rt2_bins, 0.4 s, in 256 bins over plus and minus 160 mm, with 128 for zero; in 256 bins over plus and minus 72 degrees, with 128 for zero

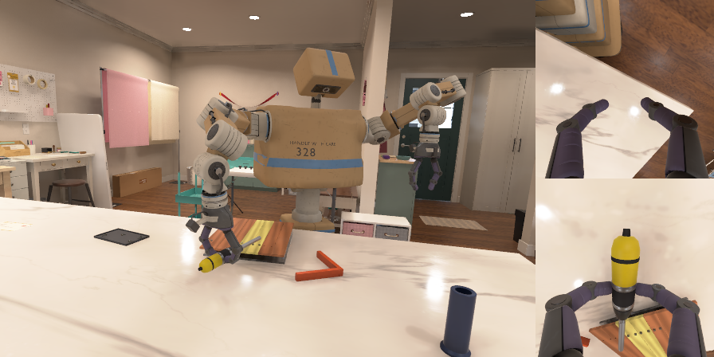R 468 -426 51, -10 13 -99, -80 -60 0, 25, tips 0 -22 130, 0 19 130. L 330 279 201, 0 -1 -100, 0 100 -1, 47, tips 0 32 146, 0 -32 147. Base. Camera 1216 -539 378, -95 28 -16, 28 96 4

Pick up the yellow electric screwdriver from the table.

0 129 128 163 128 128 128 234 128 128 128 128 128 128 128 128 128 128 128 128 161 128 128 128 128 128 128 128 128 128
